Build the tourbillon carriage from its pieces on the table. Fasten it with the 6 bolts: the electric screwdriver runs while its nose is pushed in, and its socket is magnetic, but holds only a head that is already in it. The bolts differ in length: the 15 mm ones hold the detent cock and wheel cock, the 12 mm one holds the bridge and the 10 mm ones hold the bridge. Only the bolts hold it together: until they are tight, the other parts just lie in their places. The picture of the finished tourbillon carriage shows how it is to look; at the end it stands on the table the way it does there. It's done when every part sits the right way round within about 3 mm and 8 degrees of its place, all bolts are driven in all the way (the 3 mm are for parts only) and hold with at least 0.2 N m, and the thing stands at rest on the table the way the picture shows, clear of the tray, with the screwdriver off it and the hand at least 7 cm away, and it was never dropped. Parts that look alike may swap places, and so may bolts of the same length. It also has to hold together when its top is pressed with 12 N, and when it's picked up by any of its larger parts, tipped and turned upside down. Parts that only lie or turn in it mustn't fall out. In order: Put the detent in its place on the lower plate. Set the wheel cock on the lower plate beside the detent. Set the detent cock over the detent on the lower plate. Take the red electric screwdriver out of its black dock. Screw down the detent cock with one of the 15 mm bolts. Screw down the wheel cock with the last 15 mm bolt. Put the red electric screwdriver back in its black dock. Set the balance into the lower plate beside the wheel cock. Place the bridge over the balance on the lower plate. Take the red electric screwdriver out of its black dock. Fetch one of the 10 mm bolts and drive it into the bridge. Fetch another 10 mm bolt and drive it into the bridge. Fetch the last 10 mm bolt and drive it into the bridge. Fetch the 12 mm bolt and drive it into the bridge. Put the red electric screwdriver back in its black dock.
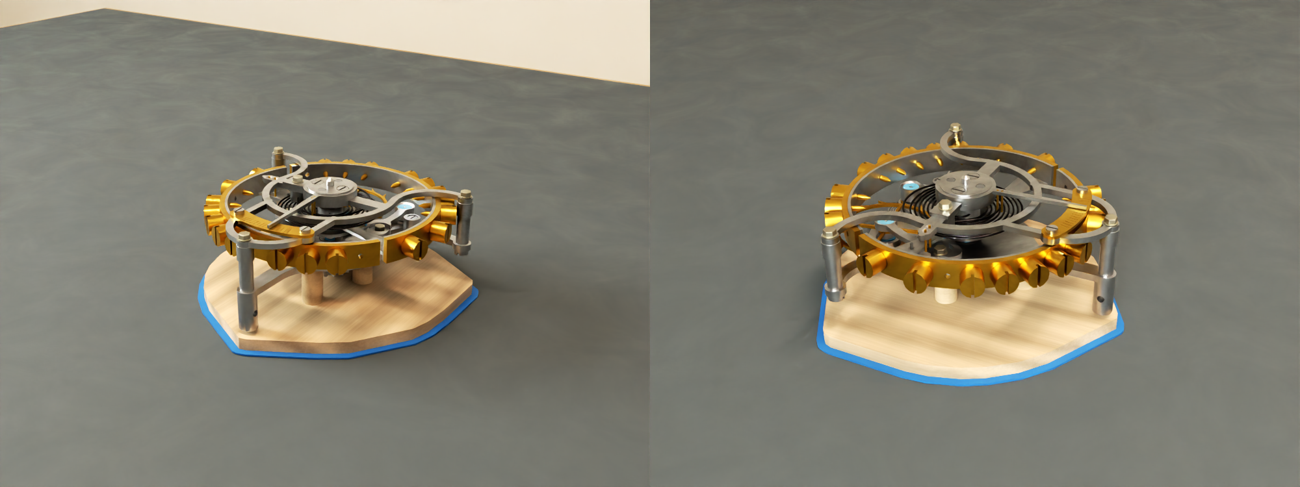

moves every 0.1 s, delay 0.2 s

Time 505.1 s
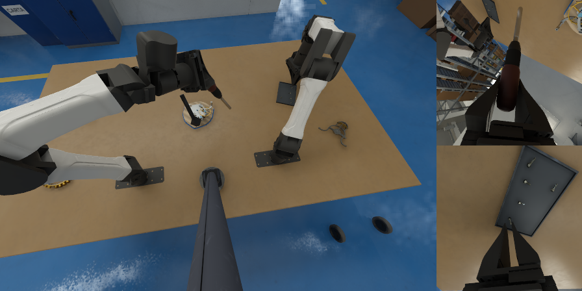C567 R601647400502600493404500472011 L492594347558544569419543540035

hold
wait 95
R499503500
R499507501499499500500
R499512501
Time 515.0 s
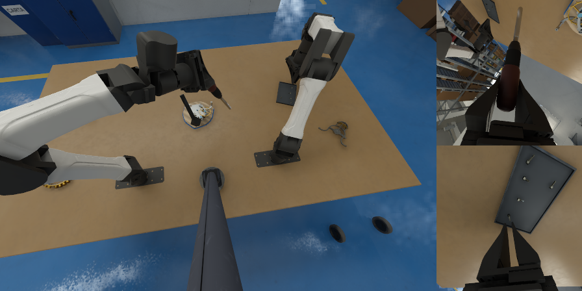C567 R600646401502600494404500471011 L492594347558544569419543540035

R499517501
R499518500498499500500
R499517500
R499514500
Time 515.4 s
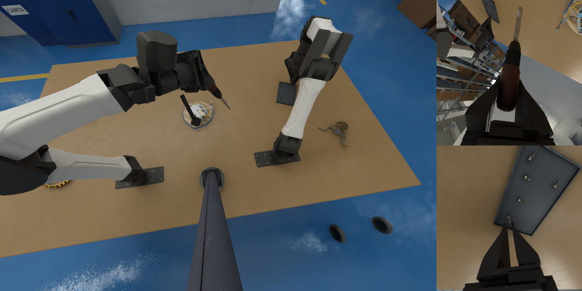C567 R600650401502600493404500471011 L492594347558544569419543540035

R500511500
hold
R499505500
R499505500499499500489
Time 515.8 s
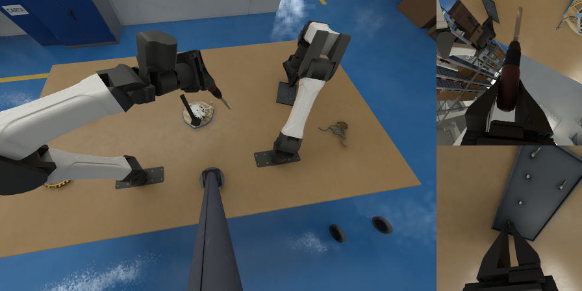C567 R600653401502600492404500471011 L492594347558544569419543540035

hold
hold
hold
hold
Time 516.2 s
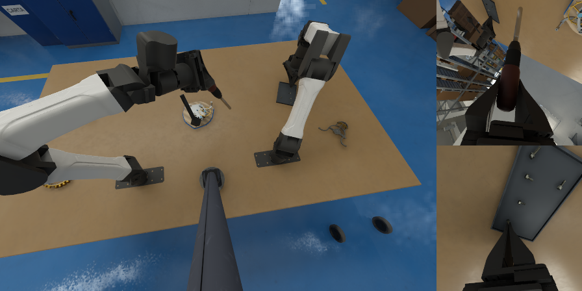C567 R600653401502600492404499471001 L492594347558544569419543540035

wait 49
R500502500
R500497500
R498490499500500500500
R494483498500502501500
R484481496500507503500
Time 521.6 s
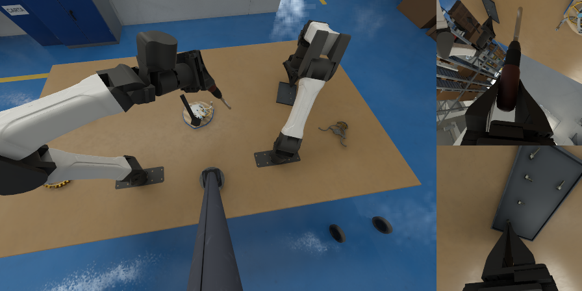C567 R600652401502600492404499471001 L492594347558544569419543540035

R472480494500512505500
R456484488499518509500
R444488482497523511500
R438494475493526513500
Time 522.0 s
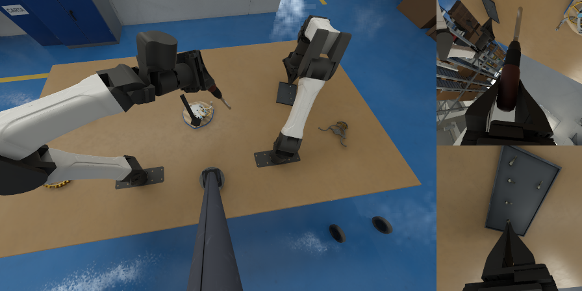C567 R591647399495599491402493483001 L492594347558544569419543540035

R436496472491528513500
R435496470489528513500
R433494468487529513500
R434492466485528512500
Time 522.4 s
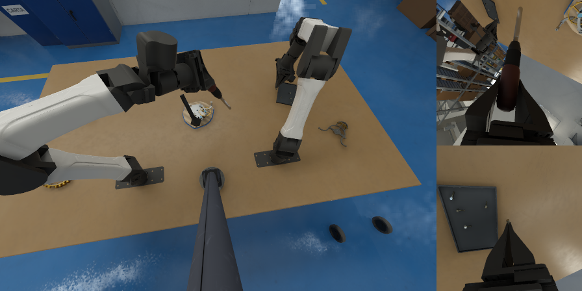C567 R570646390476596487404478516001 L492594347558544569419543540035

R437490465483528511500
R440489462480529511500
R443489461478529510500
R447487459475529510500
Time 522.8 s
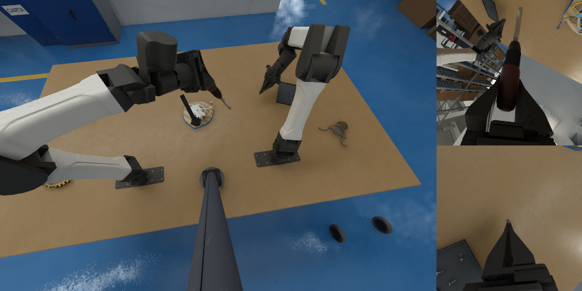C567 R548643378457588480419472551001 L492594347558544569419543540035

R451485458473528509500
R456486456471527507500
R459488455470526506500
R465489458471523505500
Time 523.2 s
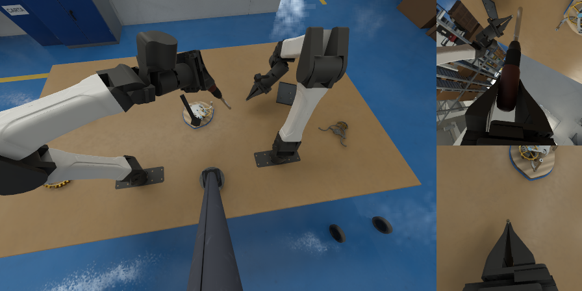C567 R530639364440575472445486582001 L492594347558544569419543540035

R470489462473520505500
R477489470478515503500
R482490478484510502500
R488491487491506501500
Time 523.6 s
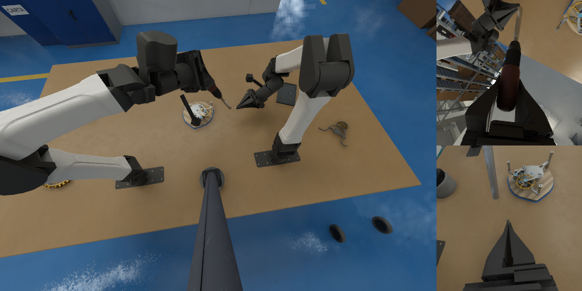C567 R519635351428561466467512593001 L492594347558544569419543540035

R493493493
hold
R498498499
hold
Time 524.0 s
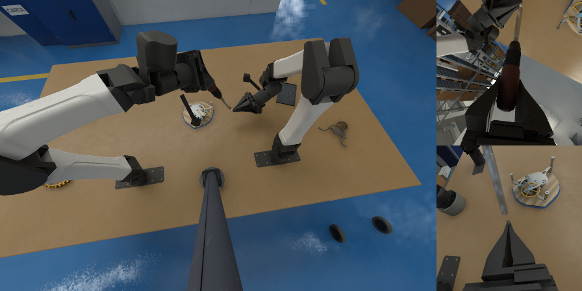C567 R516633348426558465471519594001 L492594347558544569419543540035

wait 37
R499498500
R498496499
R496494499
R496493499
R496493500
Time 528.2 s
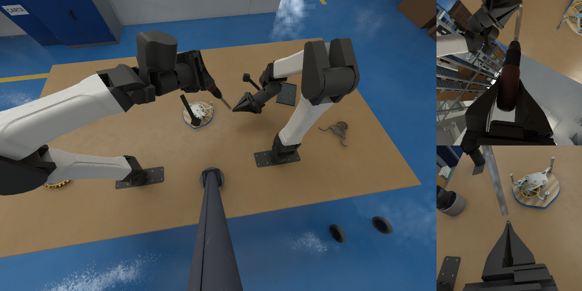C567 R516633347426558465471519594001 L492594347558544569419543540035

R496493500
R497494500
R497495500
R498495501 L506471506
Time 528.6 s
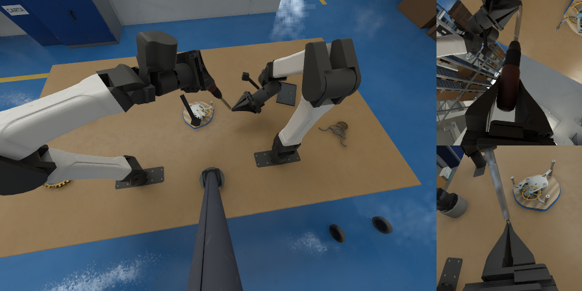C567 R515631347426558465471520594001 L492594347558544569419543540035

R498495501500501502500 L506473505507499492500
R497493501500501503500 L506477504506500493500
R496492501 L506478505
L506478504
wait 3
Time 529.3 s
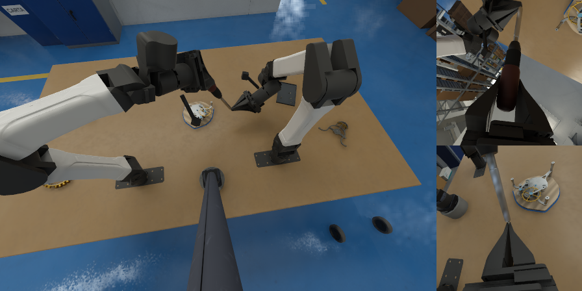C567 R515630347426558466472520594001 L493594346558544568420543541035

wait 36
R496491501500501504500 L506480504505500493500
R496488502499502505500 L507487502503501495500
R495483503499503507500 L508494498501502496500
R492478503498503510500 L508501497499502497500
R489472503498504514500 L509510494496503499500
R486462504497505518500 L508524488492505503500
R485458504496506520500 L508530485490505504500
R490472503498504513500 L507513493495503500500
R495487502500502506500 L506494501501501496500
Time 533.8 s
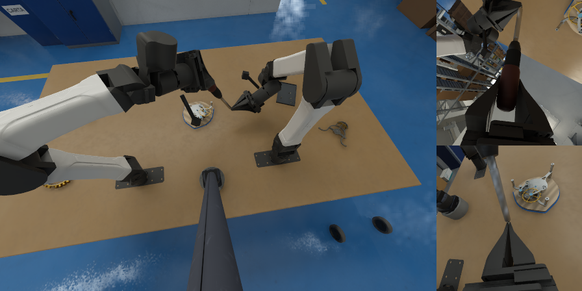C567 R514629347425556465472520594001 L493594346558544568419543541035

R498494501500501502500 L506485505504500494500
R500499500501500500500 L505478507506500493500
R500500500501500500500 L506477506506500493500
hold
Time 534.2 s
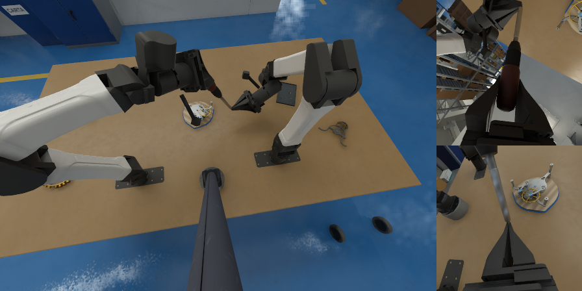C567 R515630347425557466472520594001 L492593347558543569419543540035

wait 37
R500499500
R501502500 L506475506
R502506499501499500500 L506473507507500492500
R502507499 L506472507
hold
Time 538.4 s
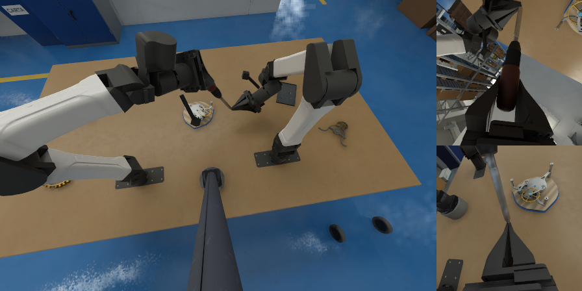C567 R515631347425557466472519594001 L492594347558544569419543540035

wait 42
R500500499
R498498499
R498497499
R497496500
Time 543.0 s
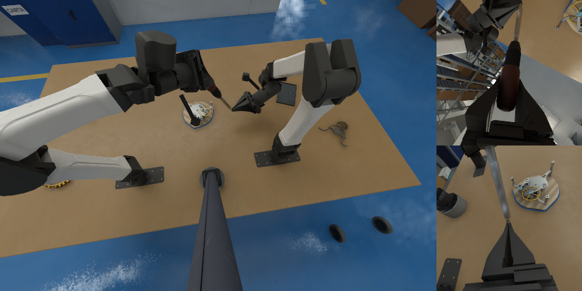C567 R515632347426558466472519594001 L492594347558544569419543540035

R497496500
R497496501
R498496501
R498496501 L506472506
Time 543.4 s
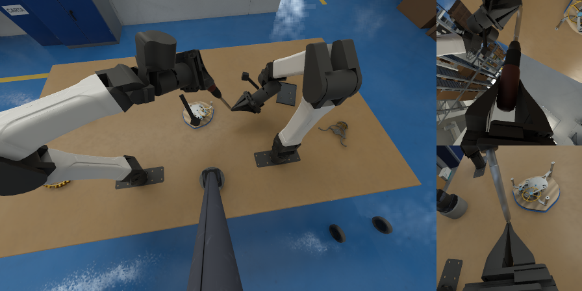C567 R514631347426558466472519594001 L492594347558544569419543540035

R498494501500500502500 L506476505506500492500
R497493501 L506479504505500493500
R497493501500501503500 L506480504
R497493501
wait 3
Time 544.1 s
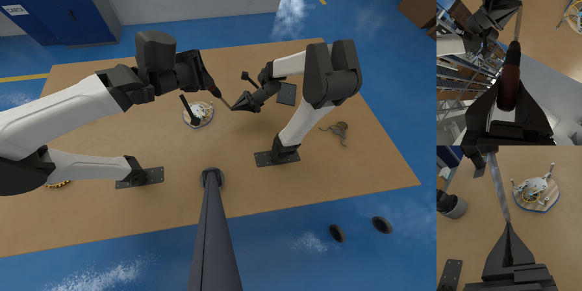C567 R514630347426558466472519594001 L492593347558543569419543540035

hold
hold
hold
hold
hold
hold
hold
hold
hold
hold
hold
hold
hold
hold
hold
hold
hold
hold
hold
hold
hold
hold
hold
hold
hold
hold
hold
hold
hold
hold
hold
hold
hold
hold
hold
R498492502
R498492503
R498492503500501503500
R498492504500502503500
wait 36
R498490503500502504500 L506483503504501494500
R496486502499502506500 L507489501502501496500
R494481502499502509500 L509496498500502497500
R491476503498503511500 L508503496498503498500
R489468504498504515500 L508515492494504501500
R486458505497506520500 L507529486490505504500
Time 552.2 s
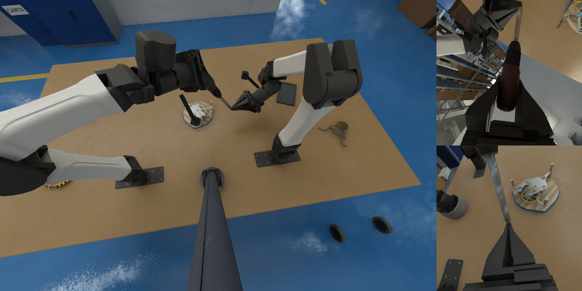C567 R514630347426558466472519594001 L492594347558544569420543540035

R487463505498505518500 L507524488491505503500
R493479505499503510500 L507504496498502499500
R497491504501502504500 L507489501503501495500
R499498502501501501500 L506481504505500494500
